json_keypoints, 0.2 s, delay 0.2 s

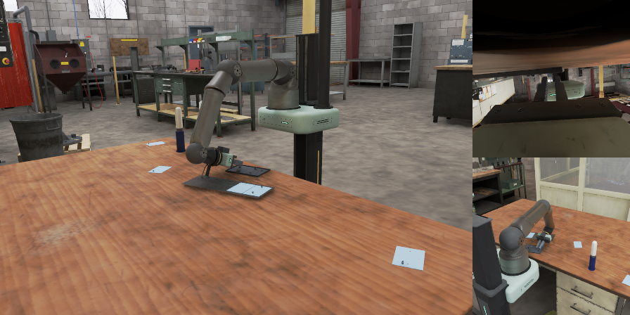R 434 157 788, -92 -15 -36, 17 -99 0, 13. Base. Camera 1322 1353 1209, -57 -78 -26, -80 60 -3
{"arm": {"points": [544.5, 175.8, 831.4, 431.5, 173.7, 787.8, 437.1, 140.8, 787.8]}, "base": [0.0, 0.0, 0.000]}

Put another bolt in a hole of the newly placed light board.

{"arm": {"points": [544.5, 171.6, 824.0, 431.5, 172.2, 780.3, 436.3, 139.1, 780.3]}}
